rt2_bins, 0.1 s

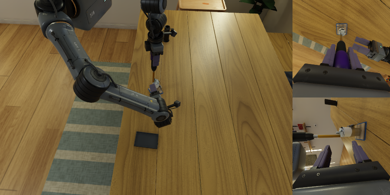R 437 -171 110, -46 83 -31, 38 -13 -92, 60. L 405 -94 248, 0 0 -100, 57 -82 0, 35. Base. Camera 617 -759 918, -21 54 -81, 93 36 0

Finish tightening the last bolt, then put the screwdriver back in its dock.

0 128 128 128 128 128 128 93 128 128 127 128 128 128 187 128 128 128
